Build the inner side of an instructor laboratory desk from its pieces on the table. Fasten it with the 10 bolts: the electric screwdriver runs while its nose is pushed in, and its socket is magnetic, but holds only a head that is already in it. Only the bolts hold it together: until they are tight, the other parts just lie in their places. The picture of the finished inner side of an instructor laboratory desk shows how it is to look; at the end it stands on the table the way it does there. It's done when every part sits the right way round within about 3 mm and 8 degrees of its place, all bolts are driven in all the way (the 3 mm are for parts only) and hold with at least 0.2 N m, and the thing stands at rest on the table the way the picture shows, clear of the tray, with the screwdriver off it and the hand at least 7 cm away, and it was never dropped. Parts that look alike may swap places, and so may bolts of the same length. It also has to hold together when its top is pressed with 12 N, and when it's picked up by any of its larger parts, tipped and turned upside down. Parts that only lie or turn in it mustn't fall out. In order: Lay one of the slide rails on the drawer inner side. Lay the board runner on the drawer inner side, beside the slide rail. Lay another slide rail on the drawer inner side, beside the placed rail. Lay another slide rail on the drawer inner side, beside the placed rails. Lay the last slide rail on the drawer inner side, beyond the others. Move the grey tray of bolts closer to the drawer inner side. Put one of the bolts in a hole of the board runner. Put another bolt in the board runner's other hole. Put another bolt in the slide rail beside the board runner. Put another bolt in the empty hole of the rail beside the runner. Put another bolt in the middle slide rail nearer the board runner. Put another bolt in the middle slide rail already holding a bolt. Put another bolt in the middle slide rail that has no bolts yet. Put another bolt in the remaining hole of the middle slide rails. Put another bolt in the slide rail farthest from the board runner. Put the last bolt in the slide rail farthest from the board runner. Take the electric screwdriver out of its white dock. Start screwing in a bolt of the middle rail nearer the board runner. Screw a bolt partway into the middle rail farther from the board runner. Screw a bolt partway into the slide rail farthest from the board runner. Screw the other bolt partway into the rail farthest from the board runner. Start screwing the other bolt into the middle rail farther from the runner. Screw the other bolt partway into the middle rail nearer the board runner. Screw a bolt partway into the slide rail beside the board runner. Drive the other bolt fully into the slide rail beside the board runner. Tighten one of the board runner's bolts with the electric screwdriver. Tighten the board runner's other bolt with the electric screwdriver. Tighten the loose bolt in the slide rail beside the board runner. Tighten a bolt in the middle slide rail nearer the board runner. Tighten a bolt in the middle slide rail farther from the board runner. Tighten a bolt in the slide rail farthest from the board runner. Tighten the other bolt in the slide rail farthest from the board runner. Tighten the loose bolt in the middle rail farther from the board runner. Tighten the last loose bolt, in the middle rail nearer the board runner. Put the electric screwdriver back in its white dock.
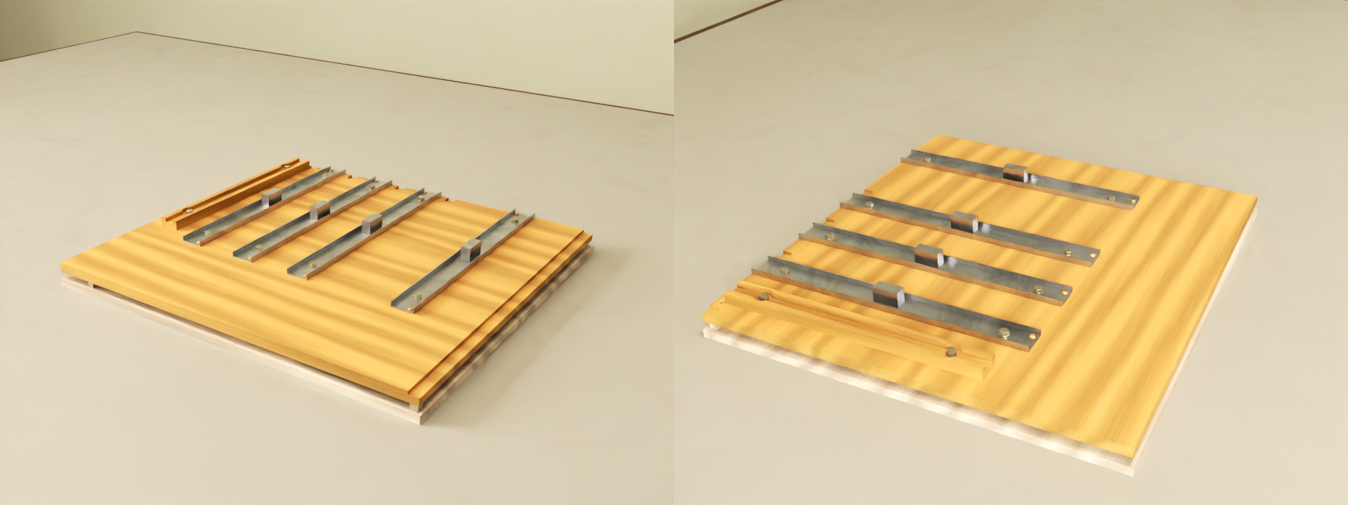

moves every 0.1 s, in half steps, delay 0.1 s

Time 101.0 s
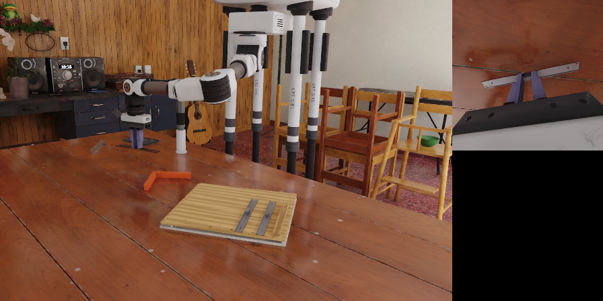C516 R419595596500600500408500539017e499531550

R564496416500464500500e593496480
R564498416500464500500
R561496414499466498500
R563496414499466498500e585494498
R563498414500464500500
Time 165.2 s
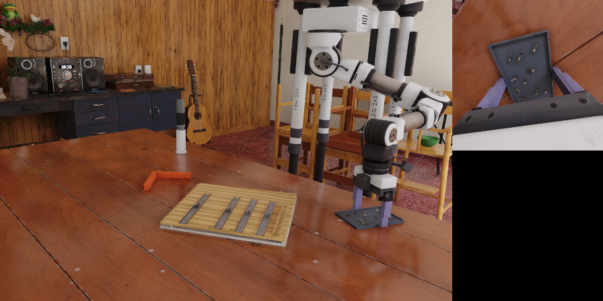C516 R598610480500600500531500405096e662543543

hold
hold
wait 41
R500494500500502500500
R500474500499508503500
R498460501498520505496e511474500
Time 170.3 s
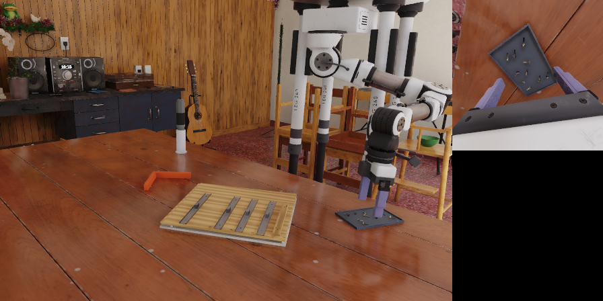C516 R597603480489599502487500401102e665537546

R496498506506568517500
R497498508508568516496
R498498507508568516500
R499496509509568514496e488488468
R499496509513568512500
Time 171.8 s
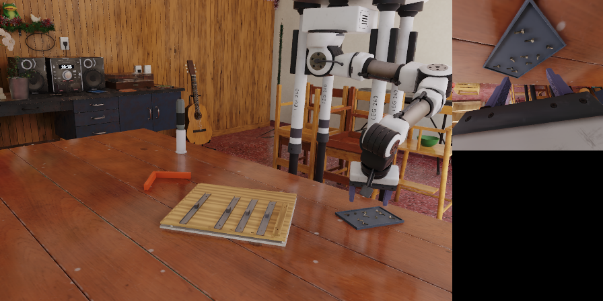C516 R599601486523583551409500541070e645519514

R510494498514568491496
R507496497513568489500
R508492493510568486496e459476471
R509496495509568484500
R508496493509568484496
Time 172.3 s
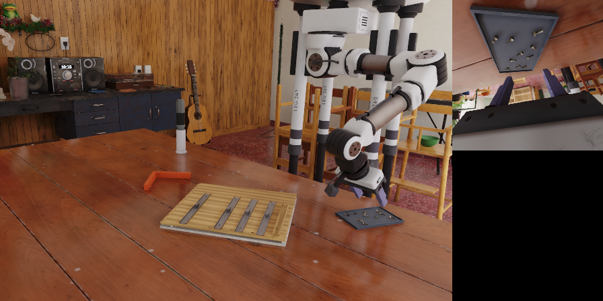C516 R601599485559573534450500587062e633511505

R505496492507566485500e464474479
R505496490502566484496
R503496490500564483500
R501500491501558485496
R499504492499548487500
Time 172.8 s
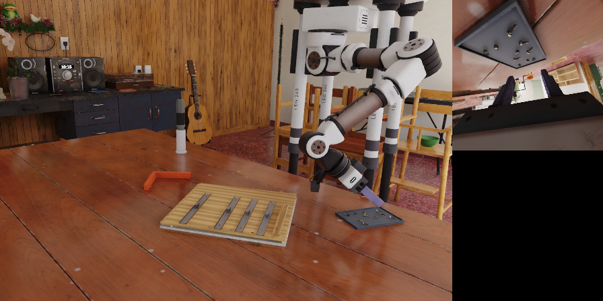C516 R602598482578562494508500600050e625505501

R500514494499534492496
R499520496498522494500
R499514498499510498496
hold
R500500500500500500496
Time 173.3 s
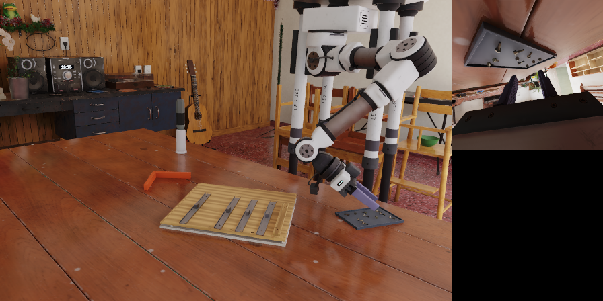C516 R602601481578557475530500595042e622506500

hold
R500500500500500500496
hold
R501500502500500500496
hold
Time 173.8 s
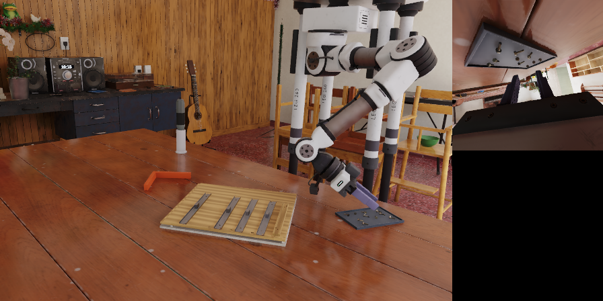C516 R602601481578557475530500595030e622506500

R500500500500500500496
hold
R500500500500500500496
hold
R500500500500500500496
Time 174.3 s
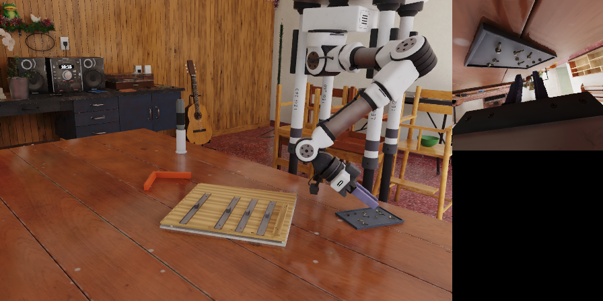C516 R602601481578557475530500595022e622506500

hold
R500500500500500500496
hold
R500500500500500500497
hold
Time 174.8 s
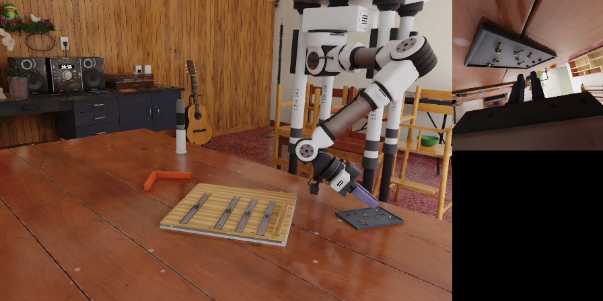C516 R602601481578557475530500595011e622506500

hold
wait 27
R507502497
R521508494
R532512490
R536512488500502500500e516492509
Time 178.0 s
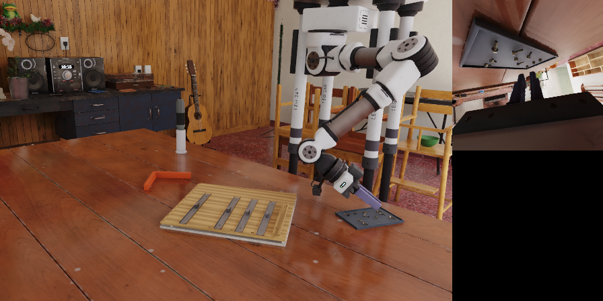C516 R606603480578557475530500595011e624506501

R535514491
R531518492500502500500
R523520493
R511520496
R503514497
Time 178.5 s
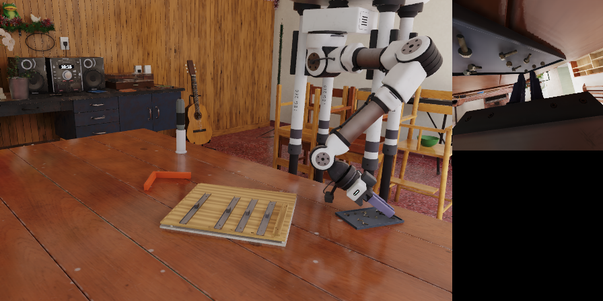C516 R613607478578557474531500595011e627506502

hold
hold
hold
hold
hold
hold
R500502500
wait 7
R500502500500500500497
hold
hold
hold
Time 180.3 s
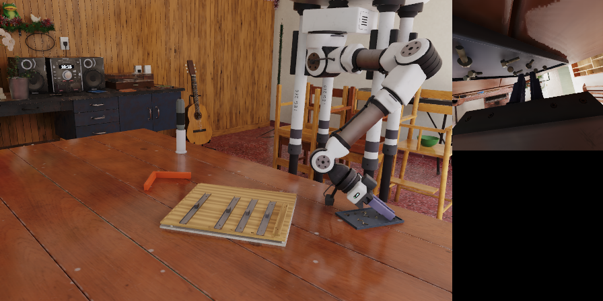C516 R613608478578557474532500595011e627507502

R501504502501500502497
hold
hold
R501502502500500500497
hold
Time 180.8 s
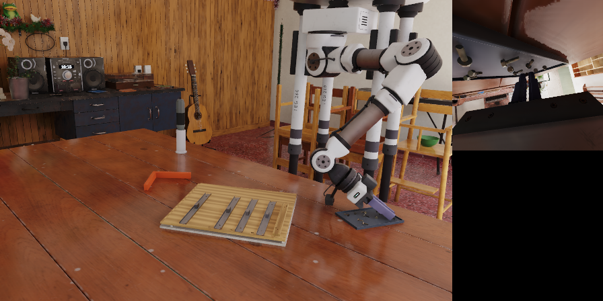C516 R613608478578557474532500595006e627507502

hold
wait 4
R500502500
R500484500
R498460501501500502500
R479440502505500513500
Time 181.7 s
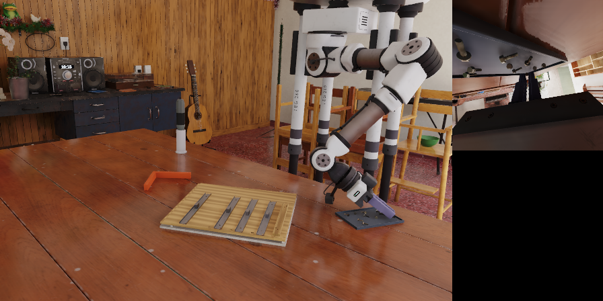C516 R613604478578557474532500595006e628504503

R454434503508500527500e526434522
R422452504515498544500
R397478505518496557500
R381498507521496565500
R374504507519498568500e537524524
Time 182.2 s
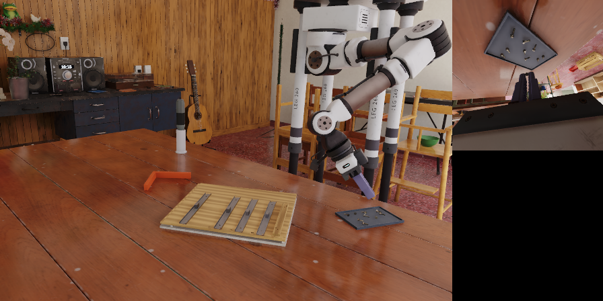C516 R591595480549586485530500595006e637496509

R374506507520498569500
R374504507520496569500
R375502505518496568500
R378504506518498568500e525580516
R388504504515498563500
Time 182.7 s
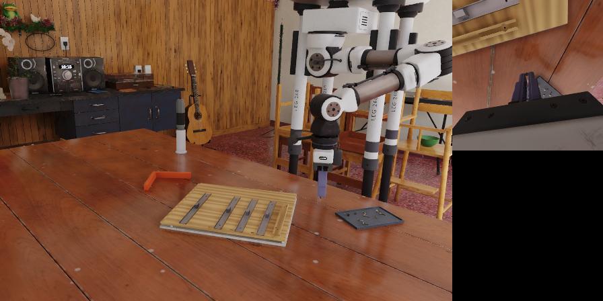C516 R559595482491600503528500596006e645511513

R401506504514498554500
R429516504511498539500
R454526503507498525500
R477522500503498514500
hold
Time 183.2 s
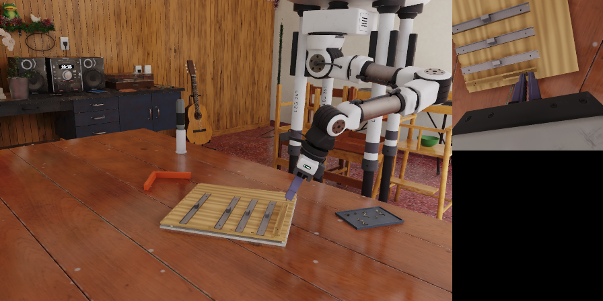C516 R543599483461592511527500596006e645527515

hold
hold
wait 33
R500502500
R501510497
R502514495
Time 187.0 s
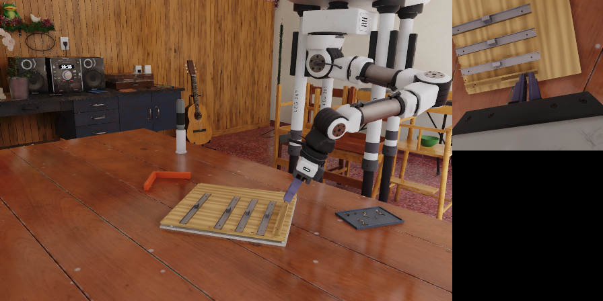C516 R543600483461591511526500596006e645528516

R501512497
R500508500
R500506500
hold
R500504500
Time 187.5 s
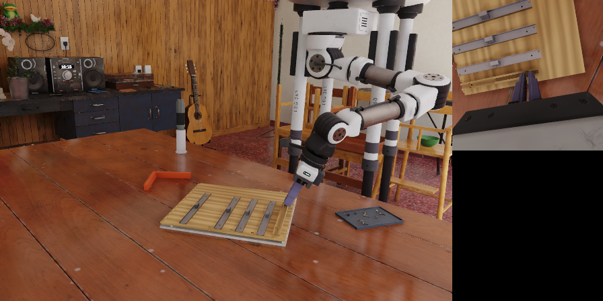C516 R543602483461591511526500596006e645529516

R500504500
R500504500
R502504499
hold
hold
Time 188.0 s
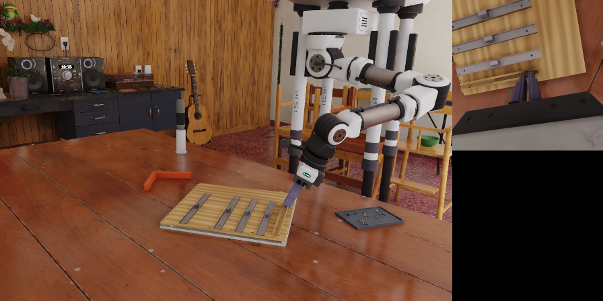C516 R543603483460591511526500596006e645530516

R500504500
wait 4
R500500500
R500496500
R499496498
R499498498
R499502498
R500504500
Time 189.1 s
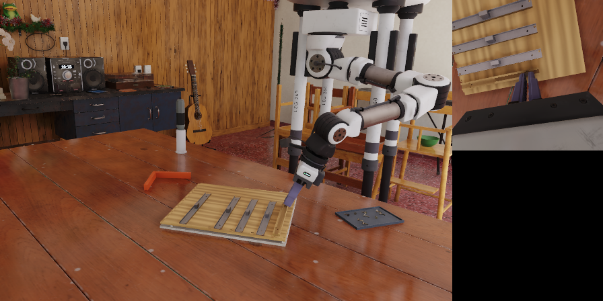C516 R543602482461591511526500596006e645530516

R500506500
hold
hold
R500504500
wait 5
R500500500
R502498499
R502496499
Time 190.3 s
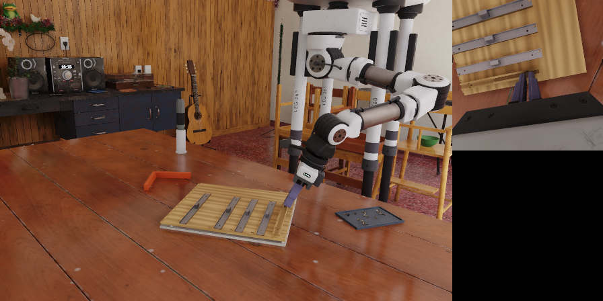C516 R543603482461591511526500596006e645530516

R503498501
hold
R500504500
R500506500
R500506500
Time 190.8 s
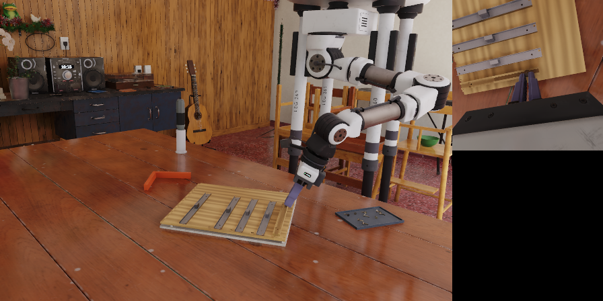C516 R543603482461591511526500596006e645530516

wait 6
R500504500
R500500500
R500498500
R498498501
R496498501
R496500501
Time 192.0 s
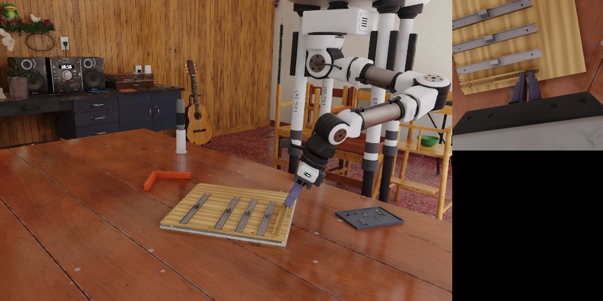C516 R543602482461591511526500596006e645530516

R498504501
hold
R500504500
hold
hold
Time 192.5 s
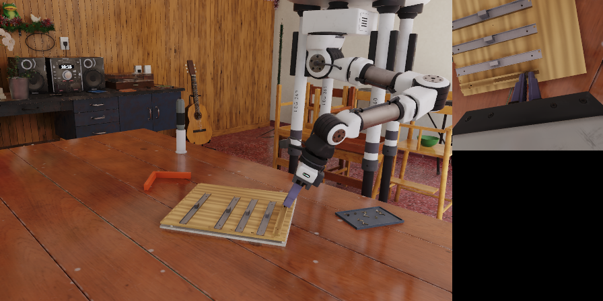C516 R543603483461591511526500596006e645530516

hold
hold
hold
hold
R502500499500500500505
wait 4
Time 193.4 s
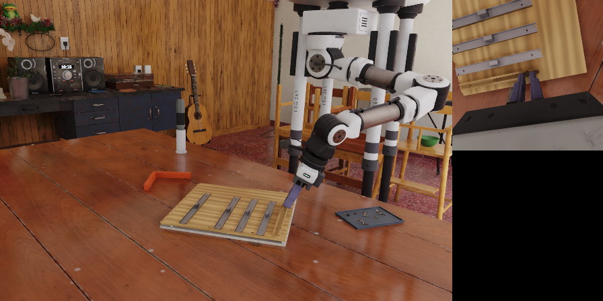C516 R543603482461591511526500596011e645530516

hold
hold
hold
hold
hold
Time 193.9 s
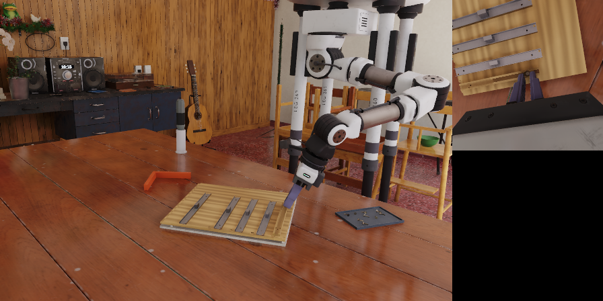C516 R543603482461591511526500596011e645530516

hold
hold
hold
hold
hold
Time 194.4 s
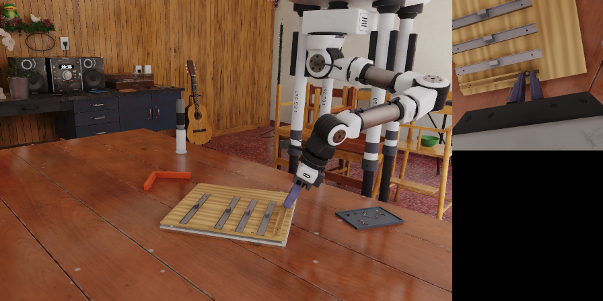C516 R543603482461591511526500596011e645530516

hold
hold
hold
hold
hold
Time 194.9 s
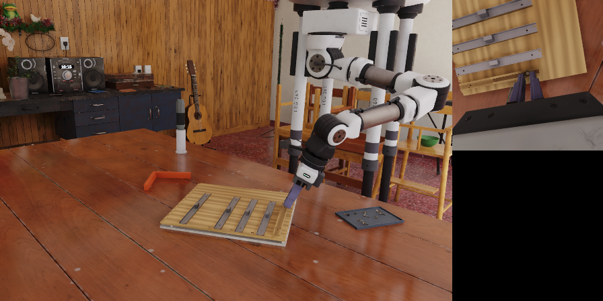C516 R543603482461591511526500596011e645530516

hold
hold
hold
hold
hold
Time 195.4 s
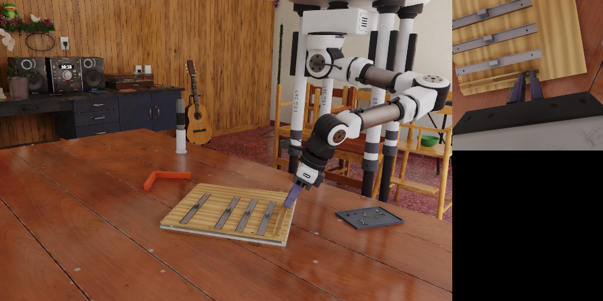C516 R543603482461591511526500596011e645530516

hold
hold
hold
hold
hold
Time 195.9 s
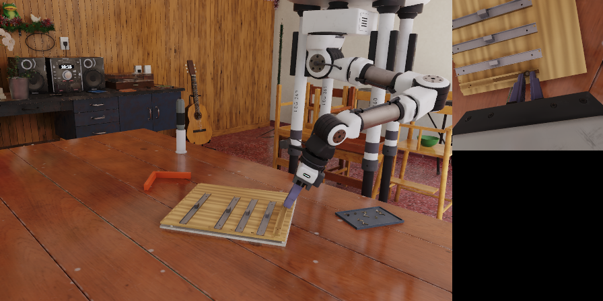C516 R543603482461591511526500596011e645530516

hold
hold
hold
hold
hold
